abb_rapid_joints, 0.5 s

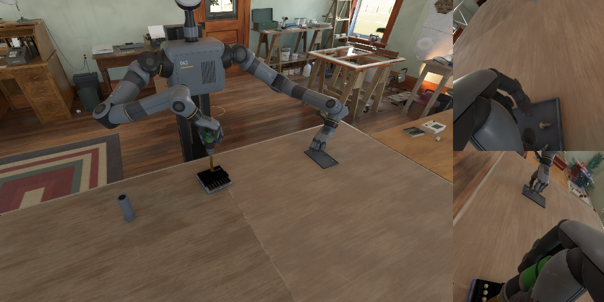R joints 30 54 -34 134 73 -73 -8, 441 -57 193, 0 0 -100, 24 97 0, 26, tips 17 17 124, 25 58 125, 6 60 124, -14 43 56. L joints 12 54 0 72 89 -82 -78, 506 484 24, 0 -1 -100, -43 90 -1, 4, tips 17 -31 107, 25 -61 109, 6 -44 75, -13 -40 66. Torso joints 646. Base. Camera 1181 -288 722, -74 30 -60, 38 92 -2
T_ROB_R: MoveAbsJ [30.4,53.6,-34.1,133.6,72.9,-72.5,-8.3], vmax, fine, tool0;
T_ROB_R: g_MoveTo 25.9;
T_ROB_R: Set_thumb [17.0,17.0,123.8];
T_ROB_R: Set_index [24.5,58.4,125.1];
T_ROB_R: Set_middle [5.6,60.4,124.0];
T_ROB_R: Set_ring [-13.5,42.6,56.3];
T_ROB_L: MoveAbsJ [12.2,53.7,-0.4,72.2,88.7,-81.6,-77.7], vmax, fine, tool0;
T_ROB_L: g_MoveTo 4.4;
T_ROB_L: Set_thumb [17.3,-31.4,107.4];
T_ROB_L: Set_index [25.2,-60.7,108.6];
T_ROB_L: Set_middle [5.6,-43.9,74.9];
T_ROB_L: Set_ring [-13.1,-39.8,66.5];
Set_torso [645.9];
Set_base [0.0,0.0,0.0];

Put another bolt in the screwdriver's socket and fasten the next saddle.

T_ROB_R: MoveAbsJ [30.5,53.6,-34.0,133.7,72.9,-72.6,-8.3], vmax, fine, tool0;
T_ROB_R: g_MoveTo 11.1;
T_ROB_R: Set_thumb [18.7,47.0,116.3];
T_ROB_R: Set_index [23.5,45.7,120.2];
T_ROB_R: Set_middle [5.6,43.5,115.2];
T_ROB_R: Set_ring [-13.4,42.7,56.2];
T_ROB_L: g_MoveTo 4.3;
T_ROB_L: Set_thumb [17.2,-31.8,107.8];
T_ROB_L: Set_middle [5.6,-43.9,75.0];
T_ROB_L: Set_ring [-13.2,-40.3,66.0];
Set_base [0.1,-0.1,0.0];
